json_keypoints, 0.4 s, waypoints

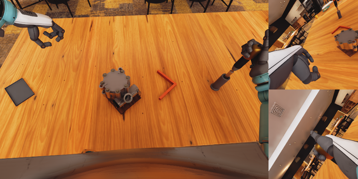R 481 -416 274, 46 84 30, 85 -51 14, 0, tips 68 94 79, 21 38 82, 5 30 70. L 541 278 259, 1 0 -100, -66 75 0, 8, tips 18 -30 107, 18 -64 108, 7 -43 74. Base. Head -3 60. Camera 129 -4 600, 49 -3 -87, -6 -100 0
{"right": {"points": [426.1, -516.1, 238.1, 472.8, -410.4, 272.1, 489.7, -420.7, 275.0], "thumb": [68.0, 93.9, 79.1], "index": [20.9, 37.8, 81.7], "middle": [4.8, 29.6, 69.6]}, "left": {"points": [540.7, 277.8, 378.6, 532.2, 288.7, 258.5, 550.7, 267.4, 258.6], "thumb": [17.9, -30.3, 106.6], "index": [17.9, -63.8, 107.7], "middle": [6.6, -43.2, 74.3]}, "base": [0.0, 0.0, 0.000], "head": [-0.059, 1.056]}

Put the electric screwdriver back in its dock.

{"right": {"points": [426.2, -516.4, 175.9, 472.9, -410.5, 209.1, 489.9, -420.7, 212.0], "thumb": [64.4, 95.9, 79.7], "index": [22.1, 38.4, 74.3], "middle": [5.0, 33.5, 62.7]}, "left": {"points": [540.5, 278.0, 378.6, 532.0, 288.9, 258.6, 550.6, 267.6, 258.7], "thumb": [17.9, -30.0, 105.8], "index": [17.9, -63.7, 107.6], "middle": [6.6, -43.2, 74.4]}, "head": [-0.057, 1.058]}
